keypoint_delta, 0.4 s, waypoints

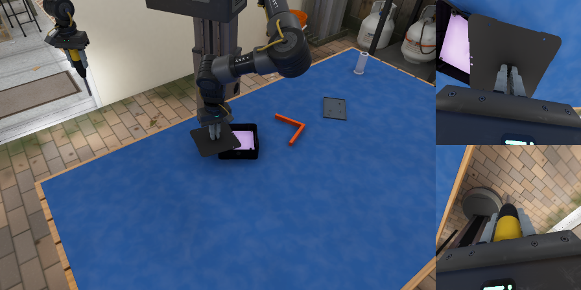R -528 602 1060, 0 100 0, -99 0 11, 36. L -26 778 848, -1 100 -1, -93 -1 -37, 7. Base. Camera 873, -1 70 72, 100 2 0

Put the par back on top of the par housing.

R500499500465500504536500496 L529501544506500510495499490 B500500500
